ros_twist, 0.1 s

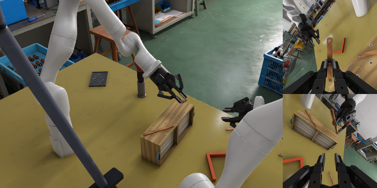R 472 -191 209, 0 88 -47, 75 30 58, 26. L 431 3 223, 1 -87 -49, -69 34 -63, 12. Camera -348 -544 945, 57 56 -60, 68 -73 -4

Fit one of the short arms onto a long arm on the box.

right_twist: {linear: {x: 0.112, y: -0.134, z: -0.084}, angular: {x: -0.71, y: 0.08, z: -0.05}}
right_gripper: {position: 0.026}
left_twist: {linear: {x: 0.013, y: 0.022, z: -0.028}, angular: {x: 0.70, y: -0.04, z: 0.02}}
left_gripper: {position: 0.008}
